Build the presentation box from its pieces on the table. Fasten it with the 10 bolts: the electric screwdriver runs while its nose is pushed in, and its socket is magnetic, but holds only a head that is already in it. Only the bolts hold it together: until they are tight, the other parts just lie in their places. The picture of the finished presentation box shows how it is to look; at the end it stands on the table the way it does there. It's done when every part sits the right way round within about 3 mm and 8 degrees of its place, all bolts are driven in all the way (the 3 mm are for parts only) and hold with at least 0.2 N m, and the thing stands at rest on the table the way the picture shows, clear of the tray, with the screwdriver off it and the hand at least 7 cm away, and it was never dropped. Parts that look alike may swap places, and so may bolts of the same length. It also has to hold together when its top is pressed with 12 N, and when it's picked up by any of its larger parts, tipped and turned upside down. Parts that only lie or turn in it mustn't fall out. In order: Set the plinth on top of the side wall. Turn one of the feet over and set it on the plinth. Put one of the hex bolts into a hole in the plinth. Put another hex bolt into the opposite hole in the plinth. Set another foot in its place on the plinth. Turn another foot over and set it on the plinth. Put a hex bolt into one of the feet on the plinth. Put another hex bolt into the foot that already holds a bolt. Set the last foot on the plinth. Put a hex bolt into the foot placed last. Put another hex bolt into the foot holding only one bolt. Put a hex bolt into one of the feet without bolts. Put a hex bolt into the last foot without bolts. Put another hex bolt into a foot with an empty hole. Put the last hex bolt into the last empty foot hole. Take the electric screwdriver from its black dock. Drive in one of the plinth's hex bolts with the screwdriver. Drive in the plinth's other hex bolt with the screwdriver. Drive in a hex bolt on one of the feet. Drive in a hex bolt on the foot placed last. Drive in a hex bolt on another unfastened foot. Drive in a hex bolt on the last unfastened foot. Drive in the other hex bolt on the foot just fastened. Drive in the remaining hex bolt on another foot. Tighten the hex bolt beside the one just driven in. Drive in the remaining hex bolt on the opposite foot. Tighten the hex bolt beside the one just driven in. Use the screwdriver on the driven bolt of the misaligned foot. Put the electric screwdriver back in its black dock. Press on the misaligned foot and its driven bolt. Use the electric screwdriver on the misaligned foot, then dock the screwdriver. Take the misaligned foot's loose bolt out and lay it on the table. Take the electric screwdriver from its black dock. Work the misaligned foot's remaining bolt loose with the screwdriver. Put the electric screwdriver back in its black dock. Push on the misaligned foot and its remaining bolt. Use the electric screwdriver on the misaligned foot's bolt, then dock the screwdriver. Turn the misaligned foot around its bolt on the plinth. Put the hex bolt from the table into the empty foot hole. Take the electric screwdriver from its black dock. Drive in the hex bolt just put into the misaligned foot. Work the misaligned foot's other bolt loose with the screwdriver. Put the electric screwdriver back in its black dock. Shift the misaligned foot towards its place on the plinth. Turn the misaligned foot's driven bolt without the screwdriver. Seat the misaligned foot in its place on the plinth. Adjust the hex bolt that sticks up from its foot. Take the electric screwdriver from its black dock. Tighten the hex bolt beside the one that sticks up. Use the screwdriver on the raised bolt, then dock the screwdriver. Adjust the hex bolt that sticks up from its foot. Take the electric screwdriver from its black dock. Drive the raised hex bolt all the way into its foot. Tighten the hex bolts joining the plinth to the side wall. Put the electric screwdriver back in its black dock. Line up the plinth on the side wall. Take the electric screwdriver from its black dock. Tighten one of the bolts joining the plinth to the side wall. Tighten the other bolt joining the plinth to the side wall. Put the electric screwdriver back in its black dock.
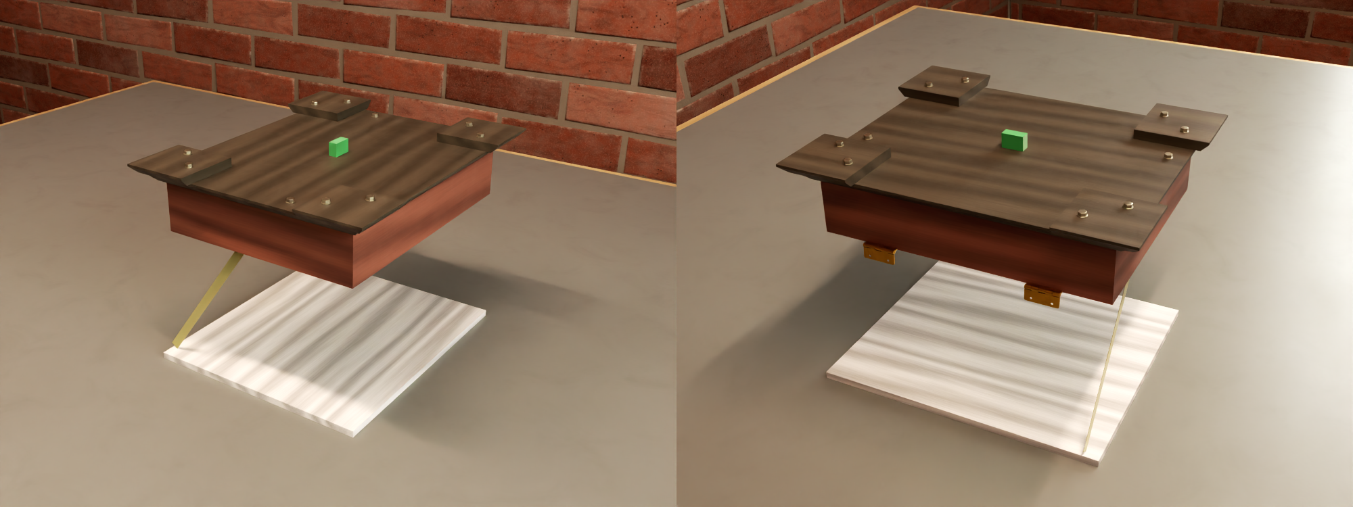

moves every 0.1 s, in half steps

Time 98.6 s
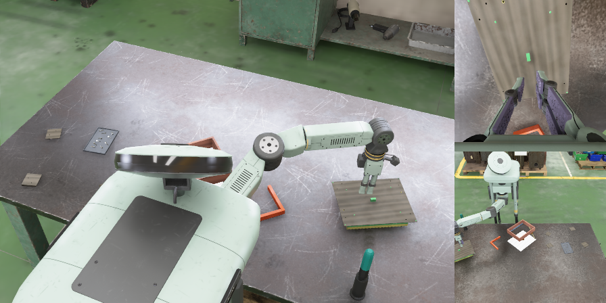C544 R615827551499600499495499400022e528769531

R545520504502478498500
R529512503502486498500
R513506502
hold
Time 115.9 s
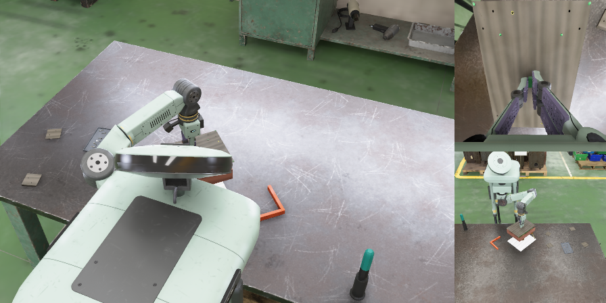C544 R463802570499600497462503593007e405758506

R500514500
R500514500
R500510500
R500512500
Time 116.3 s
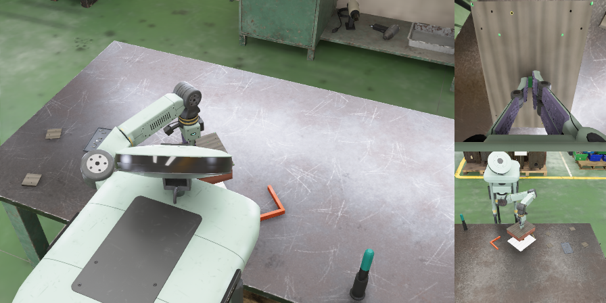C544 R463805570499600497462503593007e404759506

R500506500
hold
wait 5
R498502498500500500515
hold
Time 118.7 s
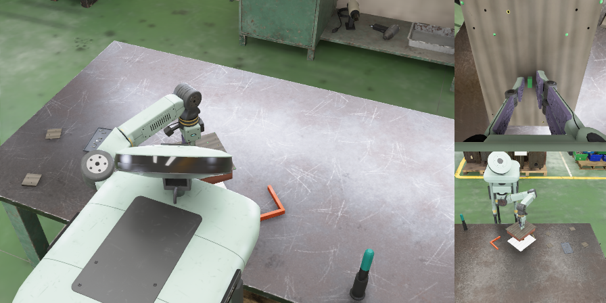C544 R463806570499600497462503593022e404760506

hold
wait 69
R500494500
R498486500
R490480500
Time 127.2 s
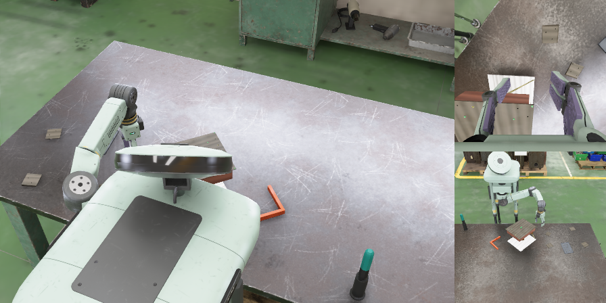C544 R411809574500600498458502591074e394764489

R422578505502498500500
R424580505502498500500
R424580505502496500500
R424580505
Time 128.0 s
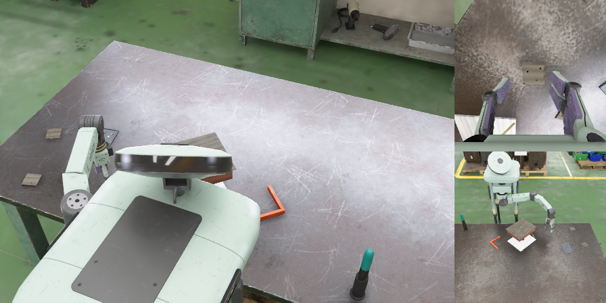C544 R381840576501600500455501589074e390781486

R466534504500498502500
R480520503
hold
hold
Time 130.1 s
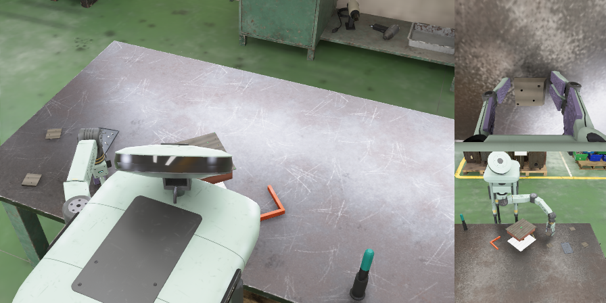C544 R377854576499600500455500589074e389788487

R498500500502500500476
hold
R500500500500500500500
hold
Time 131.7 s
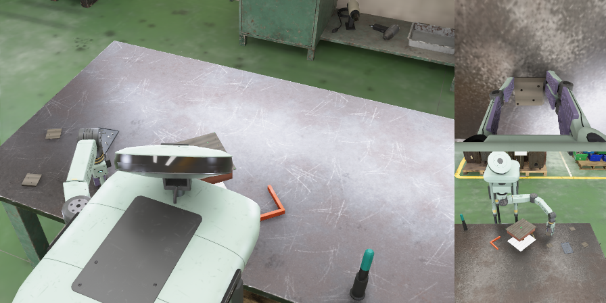C544 R377853576500600500455500589058e389788487

R500492502
R500480500
R500470500
R500470500
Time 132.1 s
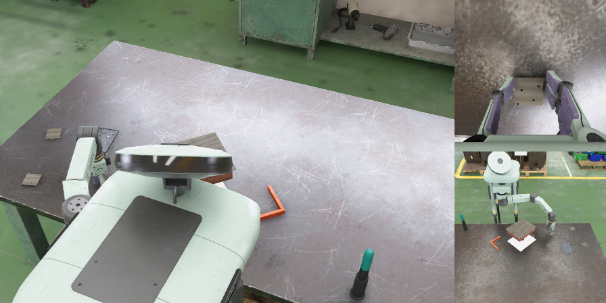C544 R377850576499600500454499589058e389786487

R500474500
R500480500
hold
hold
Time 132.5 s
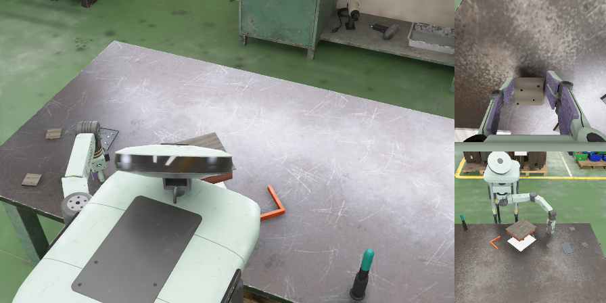C544 R377846576499600500455500589058e390784487

hold
hold
hold
Re502472502
Re507444505
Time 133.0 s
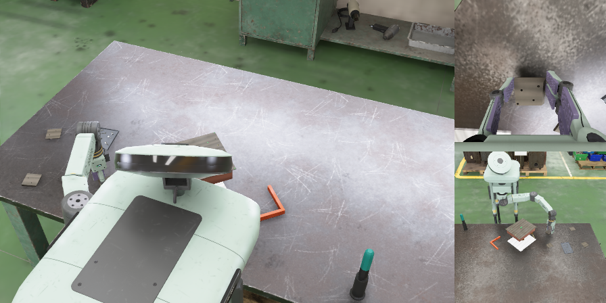C544 R377846577499600500455500589058e390782487

Re511430506
Re516434509
Re518434513
Re521436515
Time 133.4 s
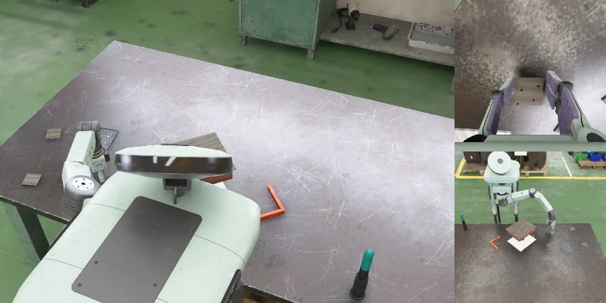C544 R377846577499600500454500589058e393769489

Re525438518
Re521456515
hold
hold
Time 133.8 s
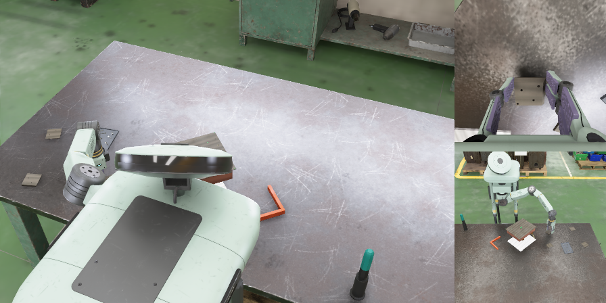C544 R377846576499600500454500589058e397759492

hold
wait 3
Re491516493
Re482538487
Re479552483
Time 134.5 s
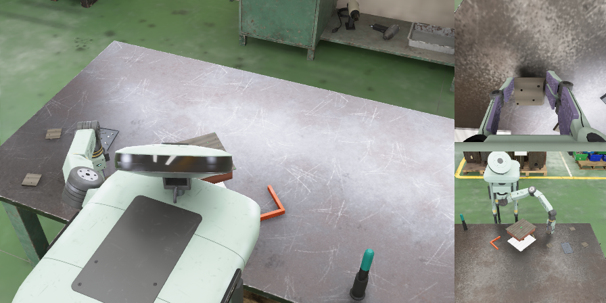C544 R377846577499600500454500589058e395763490

Re479556485
Re482558487
R500500500502502500500e484552489
R497500496504508497500
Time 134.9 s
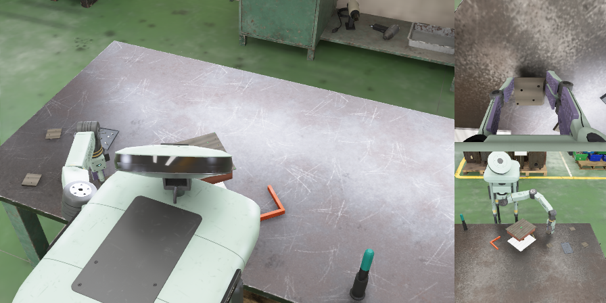C544 R377846576500600500455499589058e391774487

R495496495507518495500
R492496491515530491500
R490494488520540488500
R485492484526550487500
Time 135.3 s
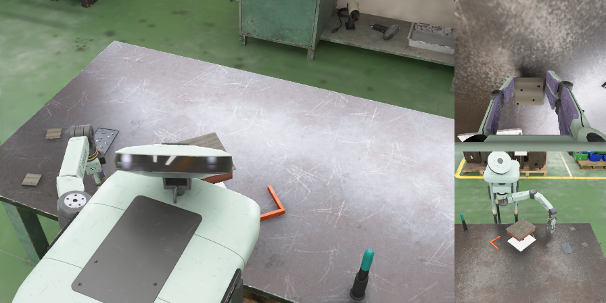C544 R376845575506599509473493596058e389778480

R485492482530556487500
R485492482532556488500
R485492482535556492500
R485490482540556495500
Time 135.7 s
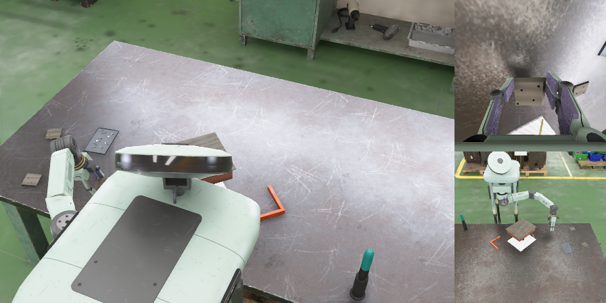C544 R372843571521594526510471595058e386786469

R485490482540554497500
R485490482542554499500
R487490482543552503500e504570467
R484490480545550504500e509584472
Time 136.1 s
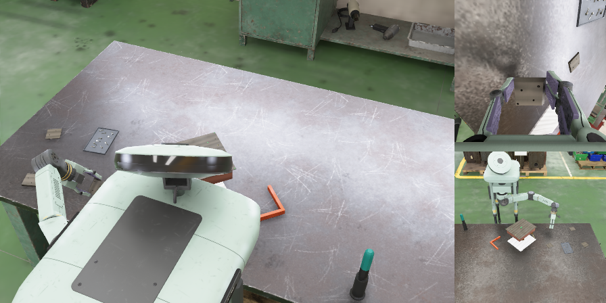C544 R369841568535583543543445572058e386798460

R485490482548546506500e516596487
R483492483550544508500e520592497
R483492483551542512500e520578501
R484492480551540514500
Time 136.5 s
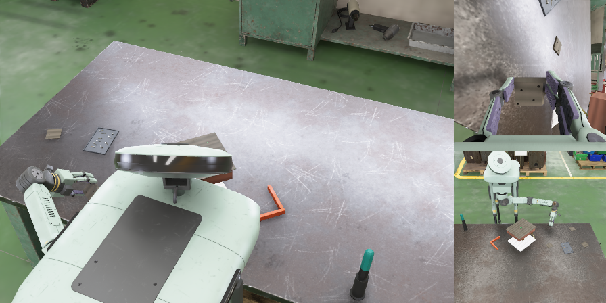C544 R366839564547568557564430532058e390816458

R487490482553538515500
R484490480556536517500
R483492483556532517500
R483492483558530518500
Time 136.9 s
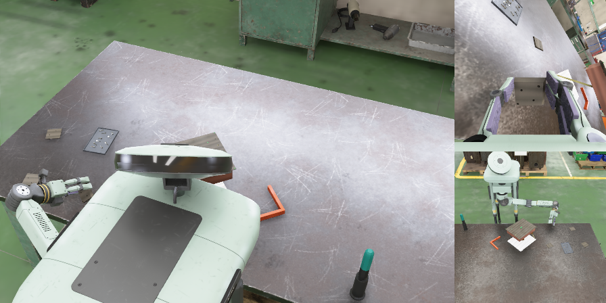C544 R363836560556549567574434487058e392824457

R485492482560526520500
R484494480561522522500
R484496480561518522500
R482496481563516522500
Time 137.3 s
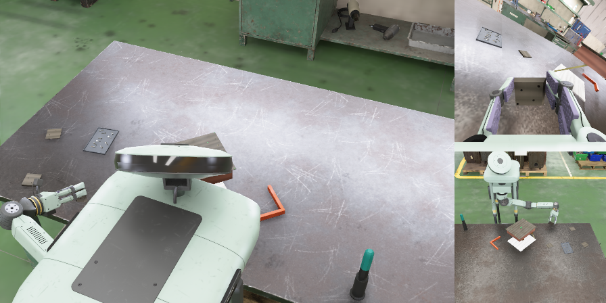C544 R360835556561530573577455455058e395830460

R482498481561512522500
R485498482552510521500
R487498484544506519500
R492498491531504513500
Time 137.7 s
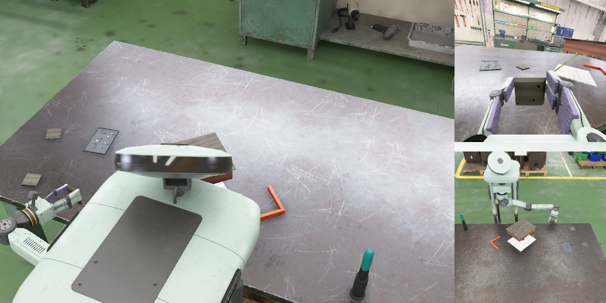C544 R356834552565507576576492436058e396832464

R495500495519502507500
hold
hold
hold
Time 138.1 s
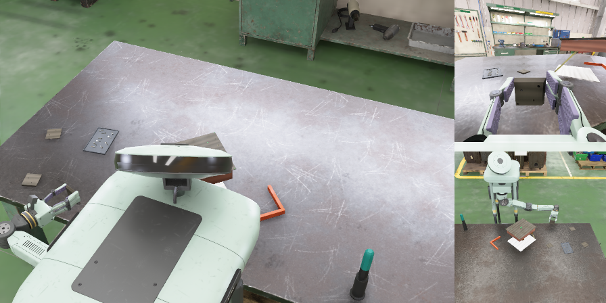C544 R355834551565503576576499435058e396832465

R500500500
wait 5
R500502500
R500506500
R500512500502500500500
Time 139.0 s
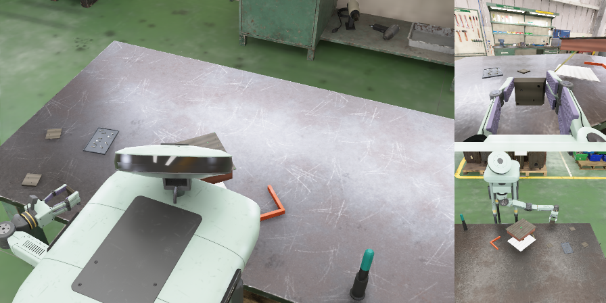C544 R355835551565503576576499435058e396833465

R500520500
R500526500
R500530500
R500530500
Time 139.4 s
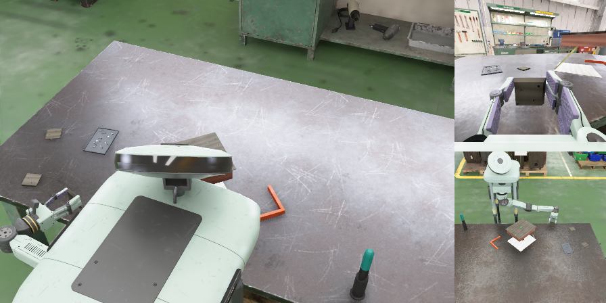C544 R355841551565502576576500435058e397833466

R500524500
R500520500
R500514500
R500508500
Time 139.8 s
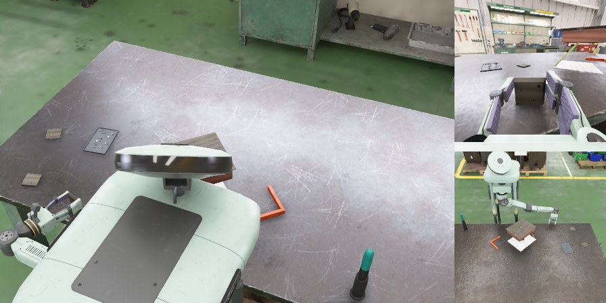C544 R355844551565502576576500435058e397833468

R500504500
R500502500
hold
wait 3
R500500500500500500515
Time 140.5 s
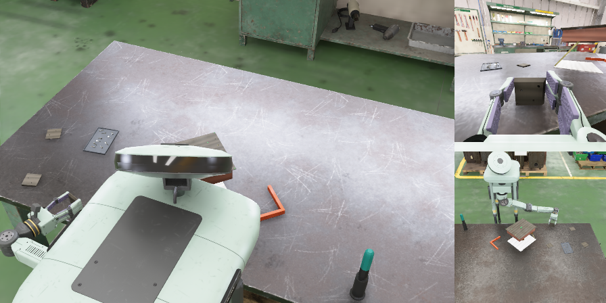C544 R355845551565502576576500435058e397833468

R500500500500500500511
hold
hold
hold
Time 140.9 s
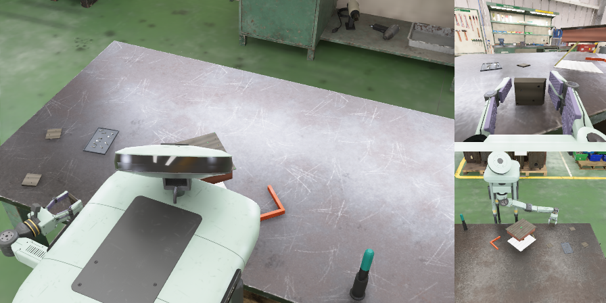C544 R355845551565502576576500435070e397833468

hold
hold
hold
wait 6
R500500502497500505500
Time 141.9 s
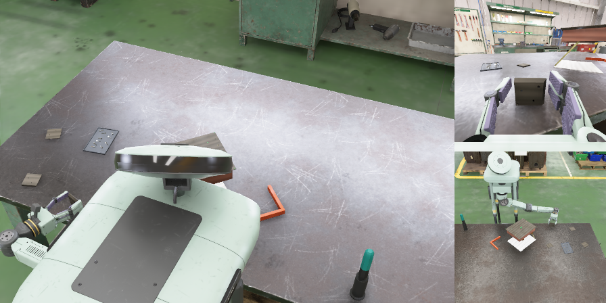C544 R355845551565502576576500435069e397833468

R500500502490500510500
R502500502479500518500
R505502503468500526500
R503500504459500533500
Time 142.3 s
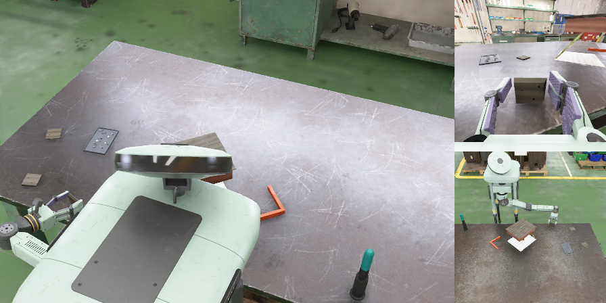C544 R356845552564519574576500435070e396832464

R503500506454500538500
R503500504451500543500
R505502503451500543500
R505500503449500543500
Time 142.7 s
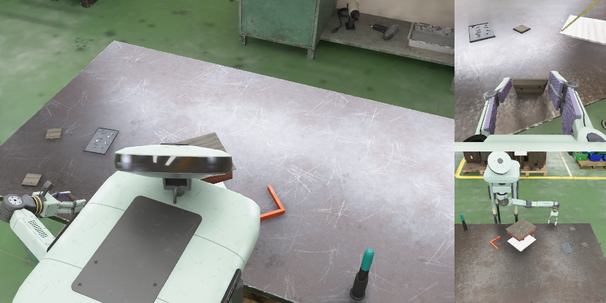C544 R357845553552560561576500435070e393825458

R505502503449498543500
R503500504449500543500
R503500504449500543500
R503500504448500541500
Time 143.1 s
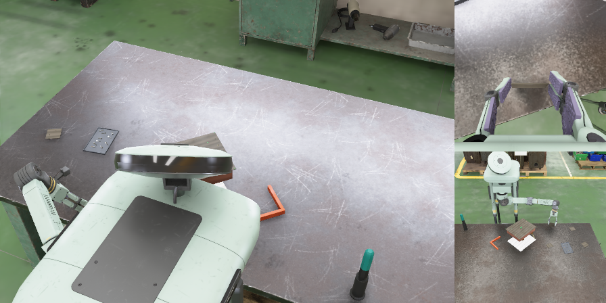C544 R357846554528590533576500435069e388813460

R503500504448500541500
R505498505449500543500
R505498505449500543500e496424560
R505498505451500543500e501404567
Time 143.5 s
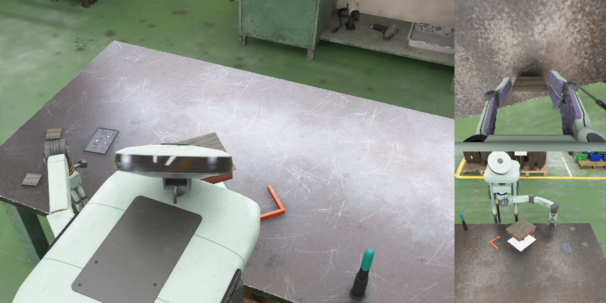C544 R358846554498600498576500435069e387799471

R503498504449500543500e510392580
R505500503450500541500e522400594
R505502505448500541500e537414609
R505498505448500541500e551434617
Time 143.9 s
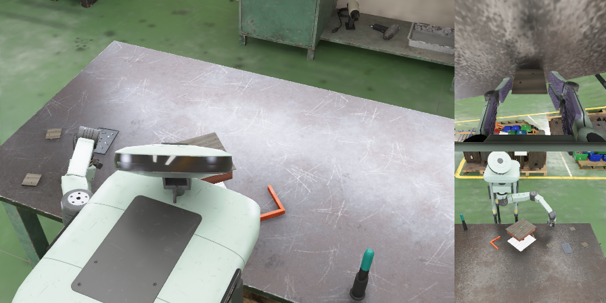C544 R359846555469587463576499435069e391779489

R503496506451500543500
R505498507454500540500
R505500507459500533500
R505502505470500523500
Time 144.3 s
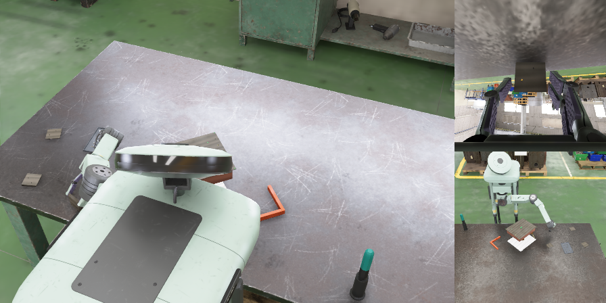C544 R359845556448559439576500435069e401777510

R505502503479500518500
R502500502490500510500
hold
hold
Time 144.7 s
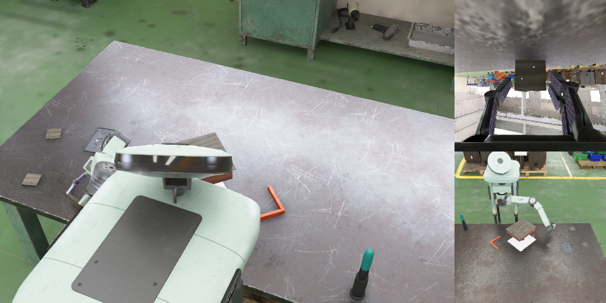C544 R360845557443548433576500435069e404780515

hold
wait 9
R502500500500500500480
hold
R500500500
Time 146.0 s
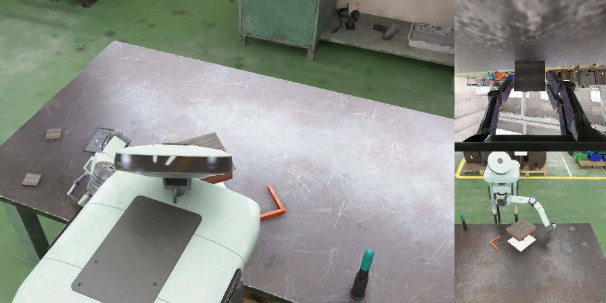C544 R360846557443549434576500435063e404780515

hold
hold
hold
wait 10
R500498500
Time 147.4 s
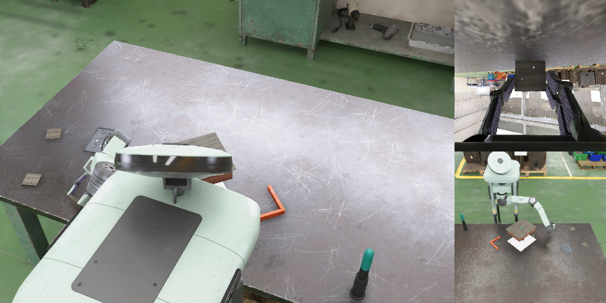C544 R360845557443549434576500435058e404780515

R500490500
R500480502500502500500
R500468502504504499500
R500460500510506496500
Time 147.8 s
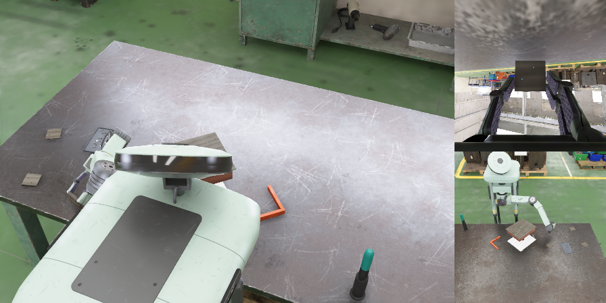C544 R360842557442549435575500434058e404777514

R498454500517512493500
R498456502525518492500
R498462502529520491500
R500472500527518491500
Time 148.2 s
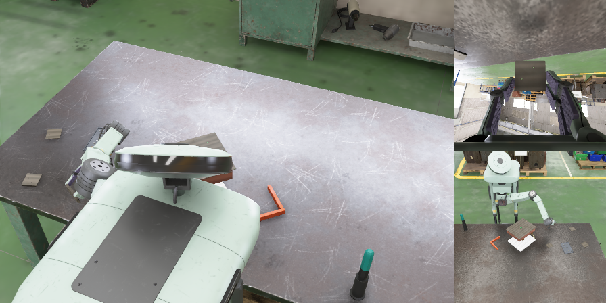C544 R360833557439561451567508426058e399766502

R500482502519514493500
R500488502513510496500
hold
hold
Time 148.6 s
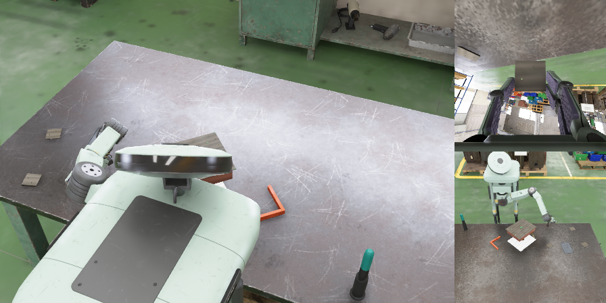C544 R360830557438568462562514423058e397761495

hold
hold
B500499500
B500493500
B500483500
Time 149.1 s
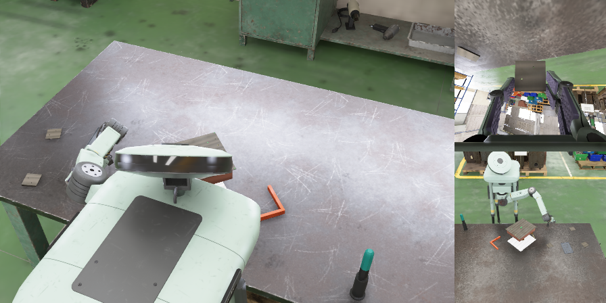C544 R361831557438568462562513423058e398761495

B501474500
B501469500
B501469500
B500473500
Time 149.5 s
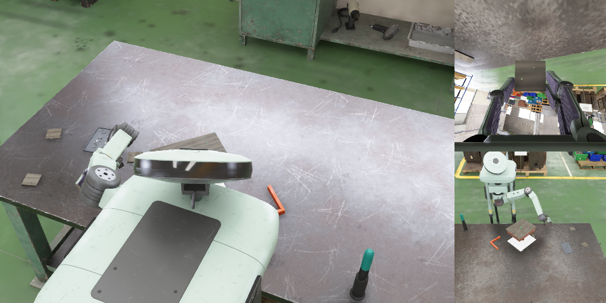C544 R370830554438568462562513423058e409761490

B500481500
hold
hold
hold
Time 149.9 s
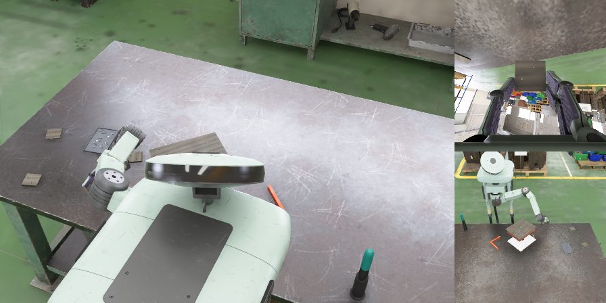C544 R376830551438568462562513423058e414761488

hold
hold
R500500500
hold
hold
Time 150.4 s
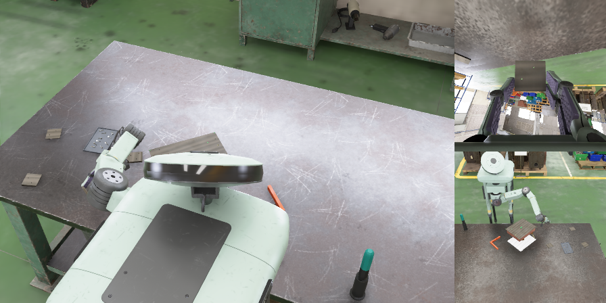C544 R376831551438568462562513423058e413761489

hold
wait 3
R506494501502498500500
R516486501508498501500
R535472502516494499500
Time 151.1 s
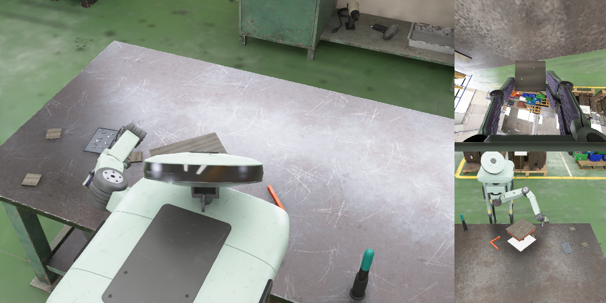C544 R378829551438569464563516424058e413760488

R551462501522492498500e497480472
R569448502528488499500e492486465
R580438503534484498500e489494461
R586430504536482496500e492492465
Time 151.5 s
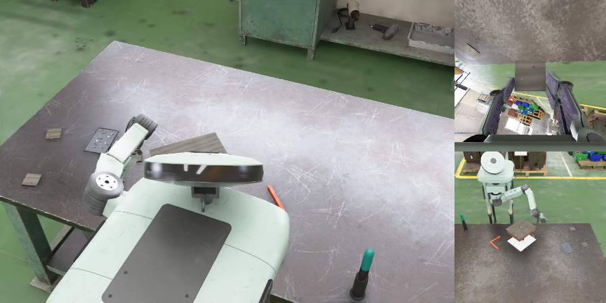C544 R393817552442577475569531435058e412757481

R586430504536482496500e493498473
R586428505536482496500
R588430503535480494500e495500485
R588432503535480492500
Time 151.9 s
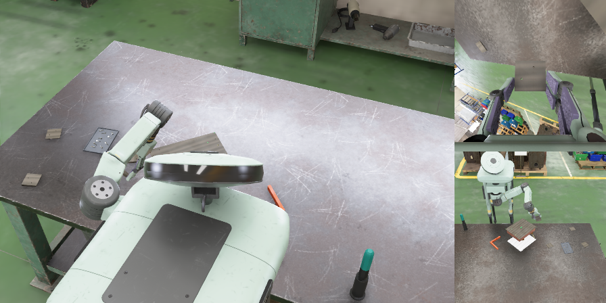C544 R411803552447584488578543454058e411755476

R588438505535480490500
R592448504534480488500
R598458503534480488500
R600476505532480486500
